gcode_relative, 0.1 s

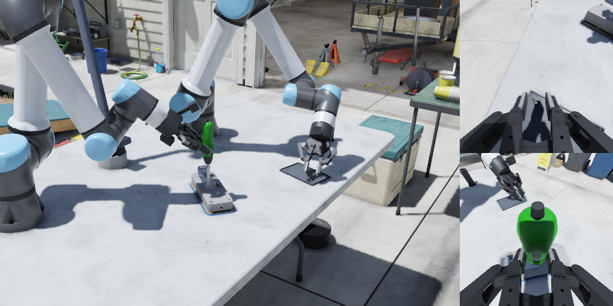R 401 -10 170, 60 52 -61, 66 -75 1, 31. L 617 297 50, 16 -69 -71, -97 -23 0, 30. Camera 1243 -1134 758, -51 76 -40, 83 56 2

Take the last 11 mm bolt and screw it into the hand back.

T1 G91 G1 X0.1 Y0.1 Z-1.3 A0.0 B0.0 C0.0 S21.7
